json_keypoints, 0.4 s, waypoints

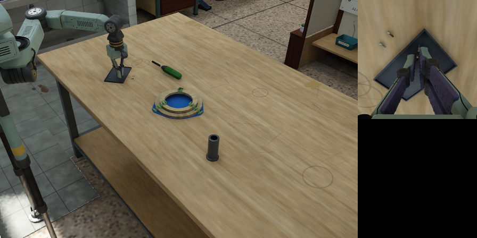R 669 23 34, 0 0 -100, -100 7 0, 6. Base. Camera -43 -1311 927, 49 61 -62, 78 -63 0
{"arm": {"points": [668.9, 22.3, 154.0, 681.7, 21.7, 34.0, 655.6, 23.5, 34.1]}, "base": [0.0, 0.0, 0.000]}

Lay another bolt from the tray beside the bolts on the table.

{"arm": {"points": [682.1, -12.2, 154.0, 691.4, -8.0, 34.1, 673.3, -16.7, 34.0]}}
